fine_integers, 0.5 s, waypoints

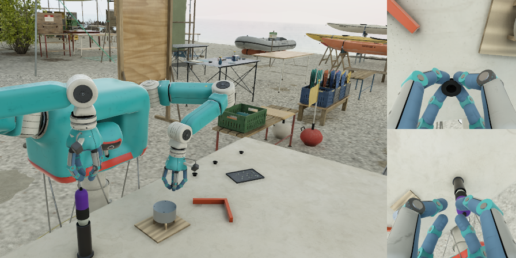R 388 -288 290, 0 0 -100, -100 0 0, 19, tips 0 -16 123, 16 0 123, 0 16 123, -16 0 123. L 327 123 67, -1 -11 -99, 71 -70 7, 12, tips 0 13 121, 12 0 121, 0 -13 121, -13 0 121. Base. Camera 1049 -732 675, -57 76 -32, 79 61 5
38792,-28826,29009,22190,-22204,-52,1880,0,-1626,12279,1629,0,12305,0,1594,12310,-1612,0,12300,32693,12263,6699,28054,11678,-786,1240,0,1280,12132,1230,0,12092,0,-1300,12095,-1254,0,12118,0,0,0

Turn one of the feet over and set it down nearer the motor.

38798,-28787,29026,22203,-22194,-86,1876,0,-1568,12277,1593,0,12306,0,1532,12304,-1605,0,12303,31467,13013,1571,29014,12031,-151,0,0,1019,11952,672,-100,11884,0,-874,11834,-760,-100,11900,37,-1,0
